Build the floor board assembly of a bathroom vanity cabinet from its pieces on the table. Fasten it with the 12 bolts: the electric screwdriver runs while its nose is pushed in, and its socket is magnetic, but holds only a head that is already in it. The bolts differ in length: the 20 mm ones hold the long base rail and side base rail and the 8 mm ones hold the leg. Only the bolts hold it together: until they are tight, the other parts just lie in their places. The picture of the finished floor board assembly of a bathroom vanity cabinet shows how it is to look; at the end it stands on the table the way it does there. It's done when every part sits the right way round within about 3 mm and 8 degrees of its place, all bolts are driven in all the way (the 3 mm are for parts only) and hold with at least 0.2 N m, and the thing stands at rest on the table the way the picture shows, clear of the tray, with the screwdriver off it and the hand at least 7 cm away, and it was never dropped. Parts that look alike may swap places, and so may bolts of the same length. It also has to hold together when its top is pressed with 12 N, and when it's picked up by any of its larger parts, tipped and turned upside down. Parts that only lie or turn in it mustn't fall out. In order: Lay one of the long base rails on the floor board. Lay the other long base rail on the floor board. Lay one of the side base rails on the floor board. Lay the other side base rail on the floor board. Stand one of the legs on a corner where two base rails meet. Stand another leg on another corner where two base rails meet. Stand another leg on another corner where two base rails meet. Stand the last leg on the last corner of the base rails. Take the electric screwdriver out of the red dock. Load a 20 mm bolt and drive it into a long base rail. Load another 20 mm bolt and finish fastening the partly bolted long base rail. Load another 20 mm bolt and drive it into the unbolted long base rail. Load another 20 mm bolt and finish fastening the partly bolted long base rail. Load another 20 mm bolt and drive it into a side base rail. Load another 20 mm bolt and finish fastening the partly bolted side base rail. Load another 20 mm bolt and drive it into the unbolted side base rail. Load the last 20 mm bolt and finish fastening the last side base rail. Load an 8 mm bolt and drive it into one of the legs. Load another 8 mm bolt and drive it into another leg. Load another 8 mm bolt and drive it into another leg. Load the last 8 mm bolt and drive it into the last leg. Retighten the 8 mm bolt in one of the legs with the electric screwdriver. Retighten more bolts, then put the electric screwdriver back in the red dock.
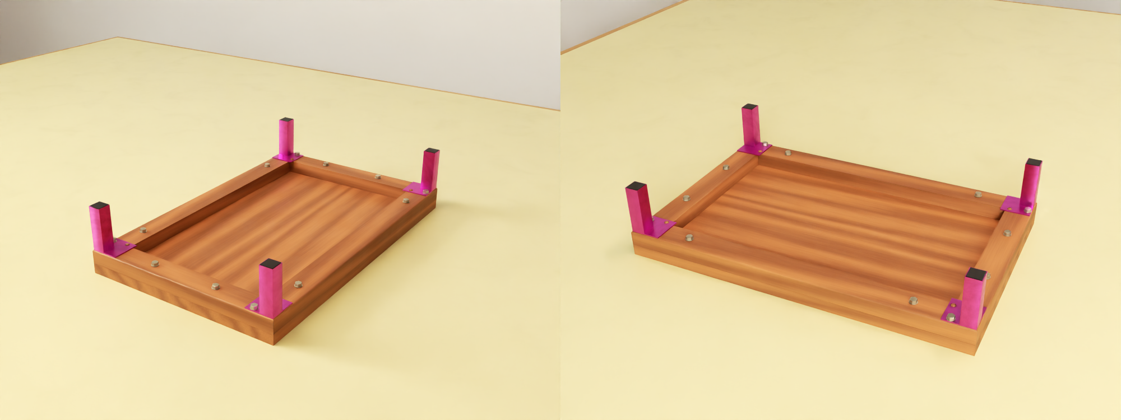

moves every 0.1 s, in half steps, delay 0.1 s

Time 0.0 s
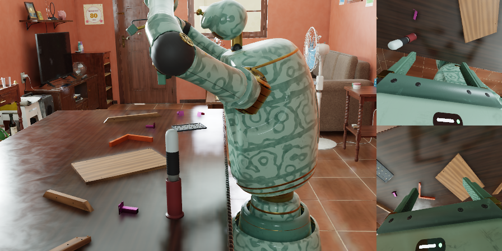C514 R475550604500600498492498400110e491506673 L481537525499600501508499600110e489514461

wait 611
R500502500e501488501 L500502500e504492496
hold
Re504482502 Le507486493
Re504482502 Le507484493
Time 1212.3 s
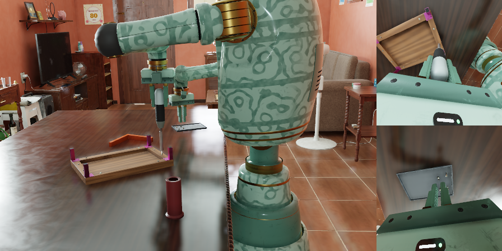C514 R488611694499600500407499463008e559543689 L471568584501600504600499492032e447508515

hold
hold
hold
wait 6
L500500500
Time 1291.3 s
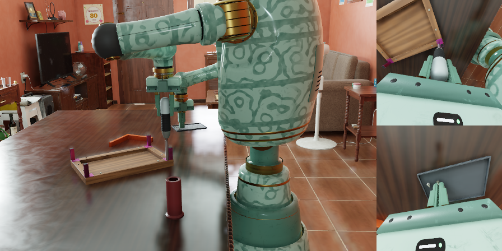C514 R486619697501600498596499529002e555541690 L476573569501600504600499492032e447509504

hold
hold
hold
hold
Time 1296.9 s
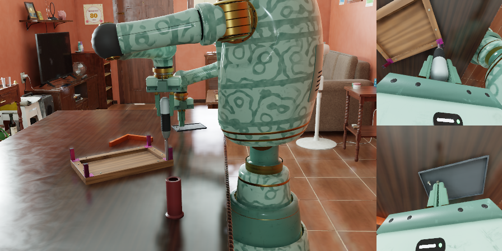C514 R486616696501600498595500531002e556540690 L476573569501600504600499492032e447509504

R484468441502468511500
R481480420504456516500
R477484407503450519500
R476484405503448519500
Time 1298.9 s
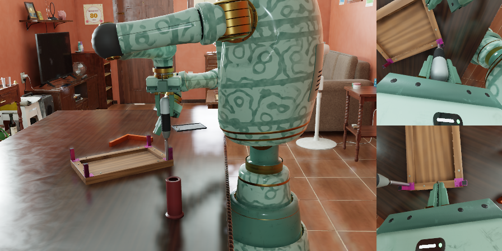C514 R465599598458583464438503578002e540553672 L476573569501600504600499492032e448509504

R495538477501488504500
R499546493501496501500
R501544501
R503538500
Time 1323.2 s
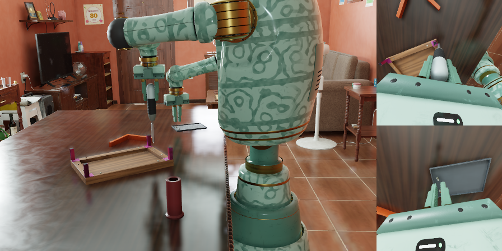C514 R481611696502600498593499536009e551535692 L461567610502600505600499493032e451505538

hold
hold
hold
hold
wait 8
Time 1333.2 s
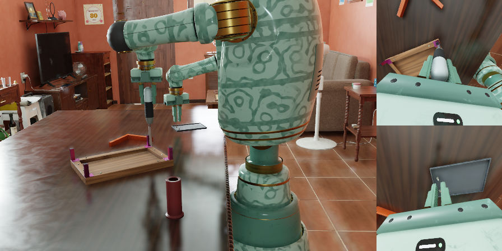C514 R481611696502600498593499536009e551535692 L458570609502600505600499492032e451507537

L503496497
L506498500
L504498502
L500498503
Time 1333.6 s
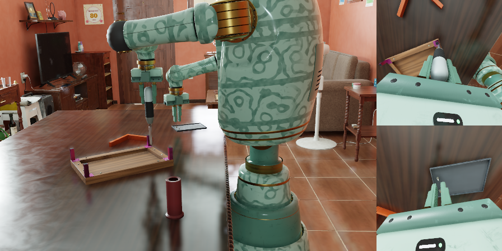C514 R481611696502600498593499536009e551535692 L459570609501600505600499493032e451507537

hold
L500500497
hold
hold
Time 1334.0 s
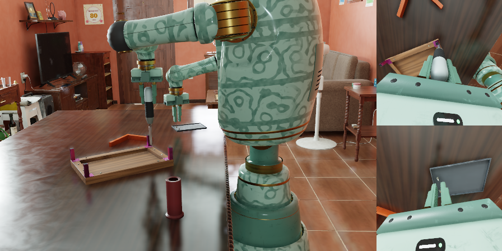C514 R481611696502600498593499536009e551535692 L459570609502600504600499492032e451507537

hold
hold
hold
hold
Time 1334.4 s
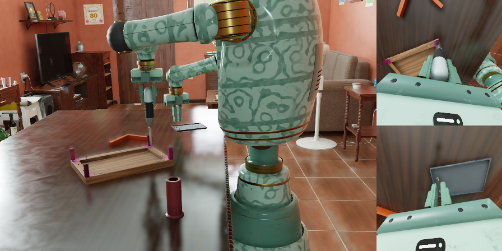C514 R481611696502600498593499536009e551535692 L458571609502600505600499493032e451507537

hold
hold
hold
hold
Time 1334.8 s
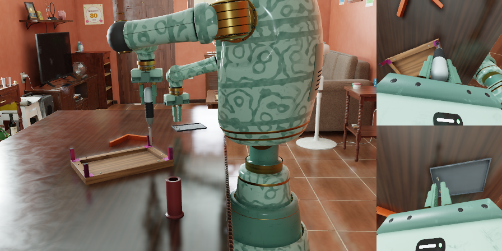C514 R481611696502600498593499536009e551535692 L458571609502600505600499493032e451507537

hold
hold
L501502499
L501506499
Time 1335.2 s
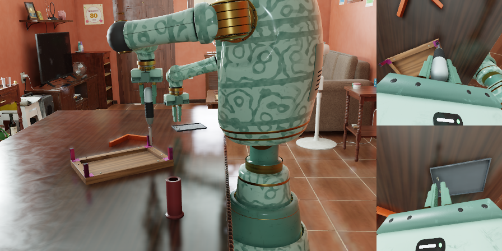C514 R481611696502600498593499536009e551535692 L458571609502600505600499493032e451507537

L500510500
L500512500
hold
hold
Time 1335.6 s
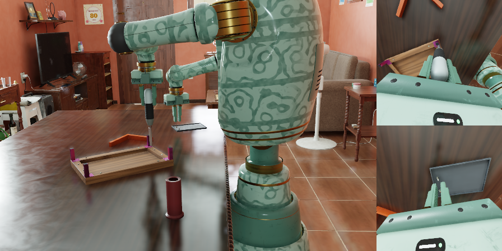C514 R481611696502600498593499536009e551535692 L458572609501600505600499492032e451508538

L501506499
hold
hold
hold
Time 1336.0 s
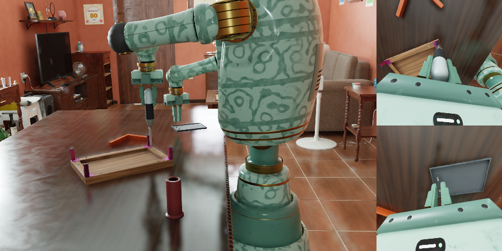C514 R481611696502600498593499536009e551535692 L459572609501600505600499492032e451508538

hold
L501508499
hold
L501508499
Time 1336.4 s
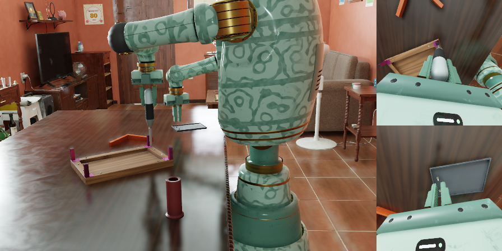C514 R481611696502600498593499536009e551535692 L459572609501600505600499492032e451508538

hold
L500508500
L500510500
hold
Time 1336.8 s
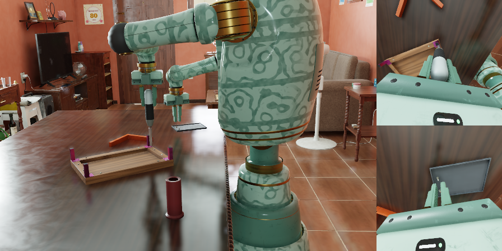C514 R481611696502600498593499536009e551535692 L459573609501600504600499492032e451508538

hold
L500508497
hold
L501510499
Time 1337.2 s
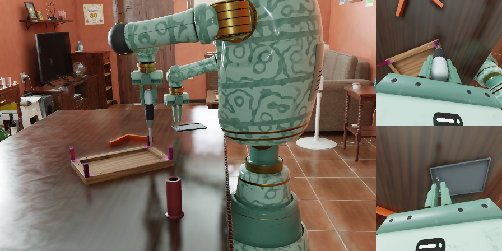C514 R481611696502600498593499536009e551535692 L459573609501600504600499492032e451509538

hold
hold
hold
hold
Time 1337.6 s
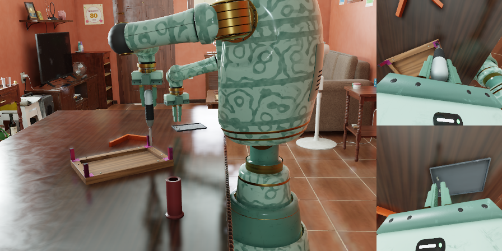C514 R481611696502600498593499536009e551535692 L459573609501600504600499492032e451509538

hold
hold
hold
hold
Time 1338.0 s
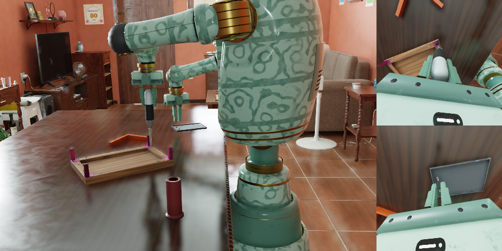C514 R481611696502600498593499536009e551535692 L459573609501600504600499492032e451509538

L500510500
hold
hold
hold
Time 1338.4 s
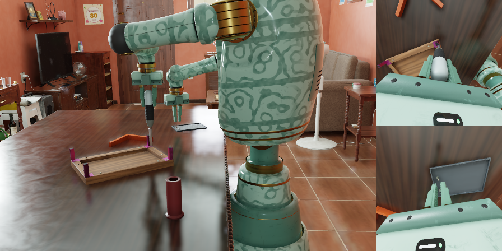C514 R481611696502600498593499536009e551535692 L459573610501600504600499492032e451509538

hold
hold
hold
hold
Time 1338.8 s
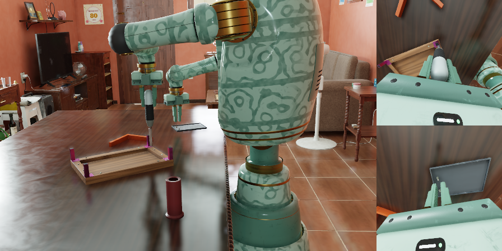C514 R481611696502600498593499536009e551535692 L459573610501600504600499492032e451509538

hold
hold
hold
hold
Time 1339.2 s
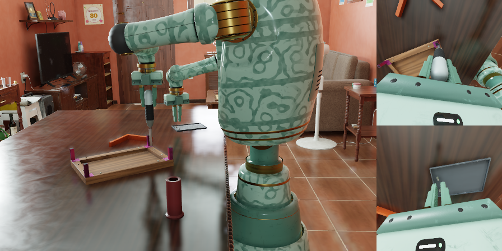C514 R481611696502600498593499536009e551535692 L459573610501600504600499492032e451509538

hold
hold
hold
hold
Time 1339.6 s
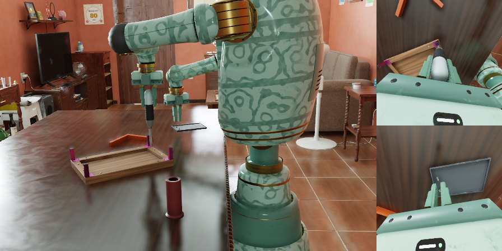C514 R481611696502600498593499536009e551535692 L459573610501600504600499492032e451509538

hold
hold
hold
hold
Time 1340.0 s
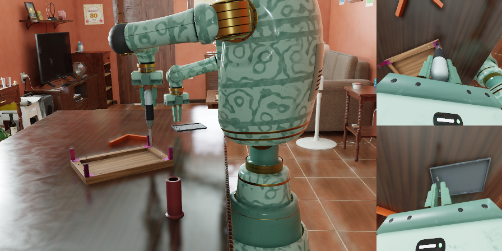C514 R481611696502600498593499536009e551535692 L459573610501600504600499492032e451509538

hold
hold
hold
hold
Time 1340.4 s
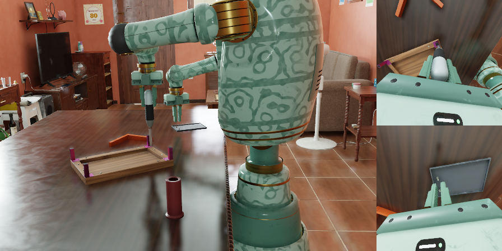C514 R481611696502600498593499536009e551535692 L459573610501600504600499492032e451509538

hold
hold
hold
hold
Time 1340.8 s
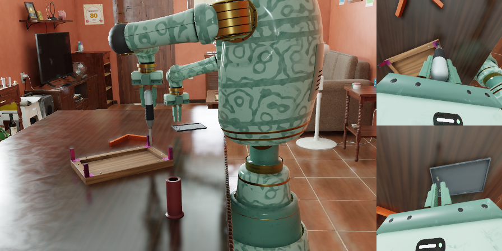C514 R481611696502600498593499536009e551535692 L459573610501600504600499492032e451509538

hold
hold
hold
hold
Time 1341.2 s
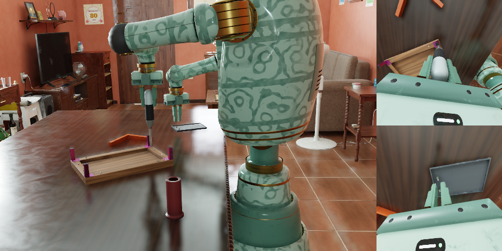C514 R481611696502600498593499536009e551535692 L459573610501600504600499492032e451509538

hold
hold
hold
hold
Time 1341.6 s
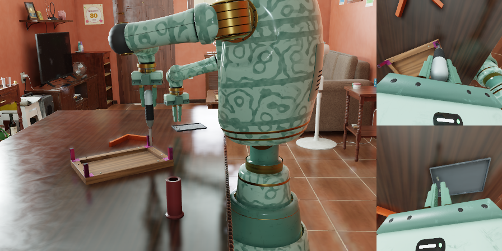C514 R481611696502600498593499536009e551535692 L459573610501600504600499492032e451509538

hold
hold
hold
hold
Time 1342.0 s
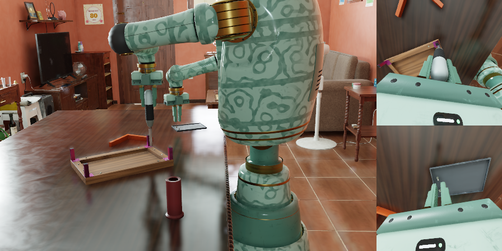C514 R481611696502600498593499536009e551535692 L459573610501600504600499492032e451509538

hold
hold
hold
hold
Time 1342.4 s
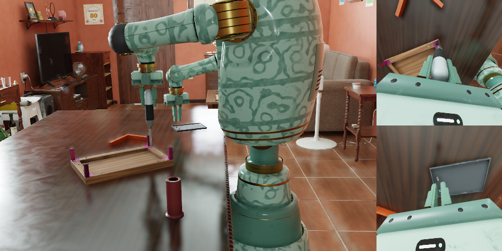C514 R481611696502600498593499536009e551535692 L459573610501600504600499492032e451509538

hold
hold
hold
hold
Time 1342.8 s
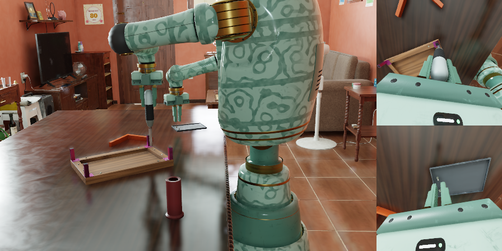C514 R481611696502600498593499536009e551535692 L459573610501600504600499492032e451509538

hold
hold
hold
hold
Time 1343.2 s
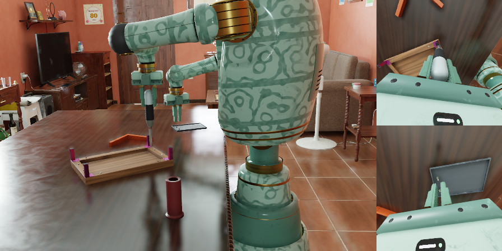C514 R481611696502600498593499536009e551535692 L459573610501600504600499492032e451509538

hold
hold
hold
hold
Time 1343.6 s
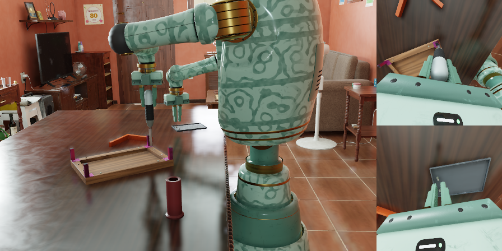C514 R481611696502600498593499536009e551535692 L459573610501600504600499492032e451509538

hold
hold
hold
hold
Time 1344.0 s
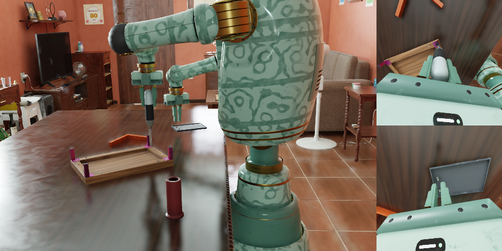C514 R481611696502600498593499536009e551535692 L459573610501600504600499492032e451509538

hold
hold
hold
hold
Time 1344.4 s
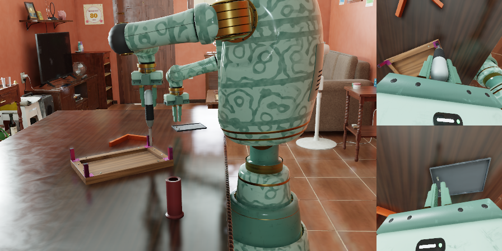C514 R481611696502600498593499536009e551535692 L459573610501600504600499492032e451509538

hold
hold
hold
hold
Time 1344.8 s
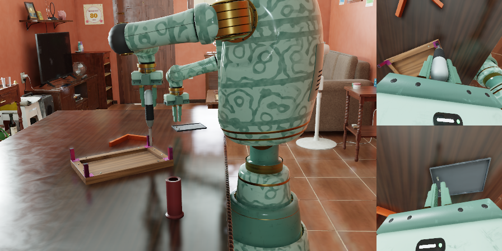C514 R481611696502600498593499536009e551535692 L459573610501600504600499492032e451509538

hold
hold
hold
hold
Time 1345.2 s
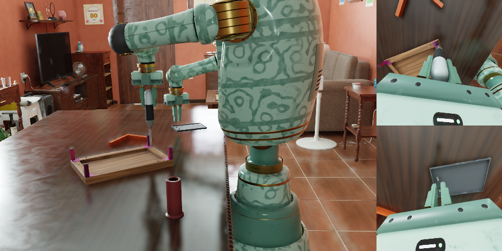C514 R481611696502600498593499536009e551535692 L459573610501600504600499492032e451509538

hold
hold
hold
hold
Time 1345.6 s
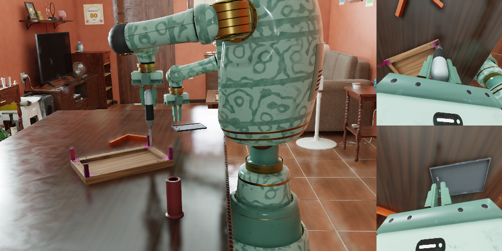C514 R481611696502600498593499536009e551535692 L459573610501600504600499492032e451509538

hold
hold
hold
hold
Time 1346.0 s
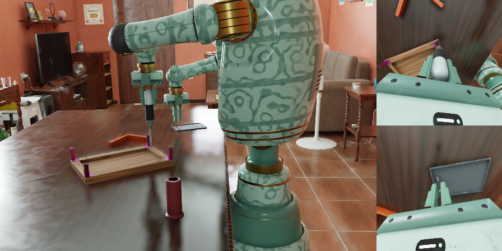C514 R481611696502600498593499536009e551535692 L459573610501600504600499492032e451509538

hold
hold
hold
hold
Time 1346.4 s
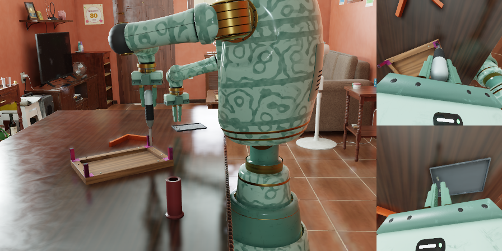C514 R481611696502600498593499536009e551535692 L459573610501600504600499492032e451509538

hold
hold
hold
hold
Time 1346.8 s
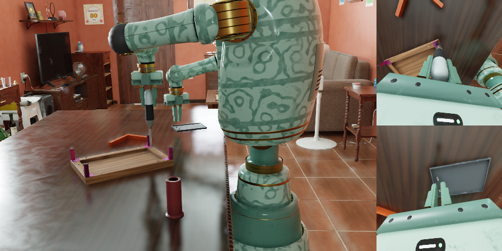C514 R481611696502600498593499536009e551535692 L459573610501600504600499492032e451509538

hold
hold
hold
hold
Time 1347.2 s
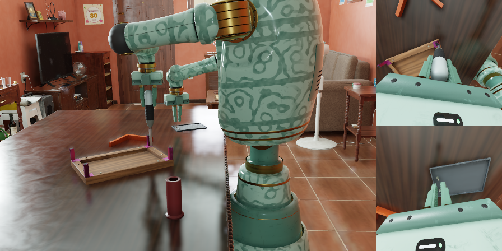C514 R481611696502600498593499536009e551535692 L459573610501600504600499492032e451509538

hold
hold
hold
hold
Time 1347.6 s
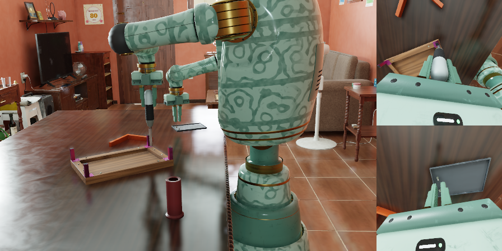C514 R481611696502600498593499536009e551535692 L459573610501600504600499492032e451509538

hold
hold
hold
hold
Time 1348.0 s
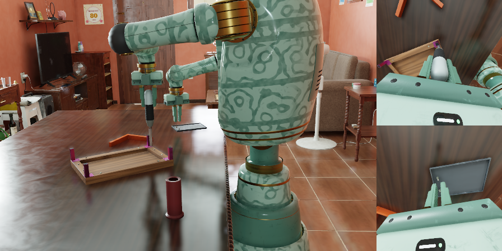C514 R481611696502600498593499536009e551535692 L459573610501600504600499492032e451509538

hold
R500502500
R501510499501502499500
R501520499501504499500
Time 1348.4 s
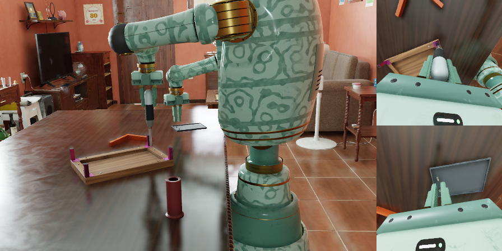C514 R481611696502600498593499536009e551535692 L459573610501600504600499492032e451509538

R501528499500504500500
R500530497500504500500
R500524497
R500514500
